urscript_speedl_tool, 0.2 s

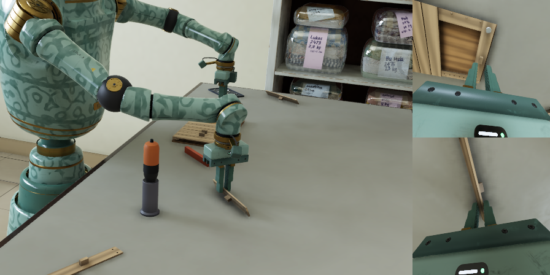R 83 616 1309, 0 100 0, -89 0 -45, 13. L 94 566 1955, 0 100 0, 28 0 96, 18. Base. Camera 643, 2 34 94, 100 -6 0

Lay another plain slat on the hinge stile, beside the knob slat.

speedl(in_tool([-0.002, 0.000, 0.001, 0.00, 0.00, 0.00]), a=5) # right
rq_move(233) # right
speedl(in_tool([0.000, 0.000, 0.000, 0.00, 0.00, 0.00]), a=5) # left
rq_move(214) # left
set_base([0.000, 0.000, 0.00])
